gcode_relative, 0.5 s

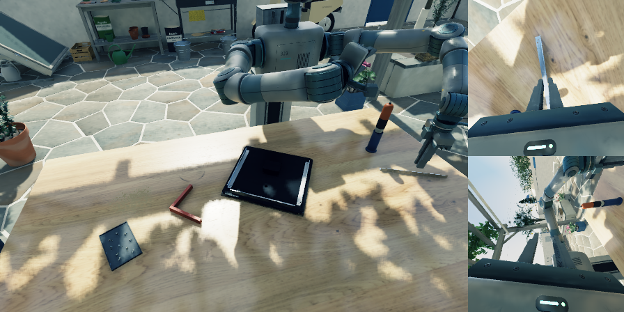R 619 -32 485, -56 83 -7, -18 -21 -96, 39. L 680 318 61, -1 0 -100, 90 -44 -1, 13. Base. Camera 1225 -558 743, -75 17 -64, 24 97 -3

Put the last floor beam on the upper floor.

T2 G91 G1 X0.5 Y-3.1 Z-15.9
